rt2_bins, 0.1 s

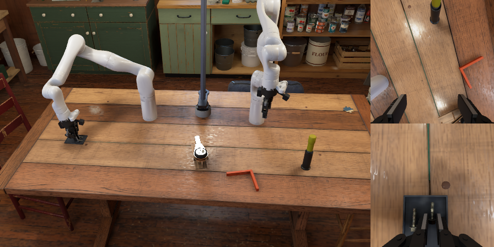R 321 -713 791, 1 21 -98, 100 -3 0, 13. L 369 341 1051, 0 0 -100, 96 -29 0, 81. Camera 1814 136 2060, -79 -11 -60, -11 99 -4

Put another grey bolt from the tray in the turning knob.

0 128 128 130 128 128 128 231 128 128 128 128 128 128 14
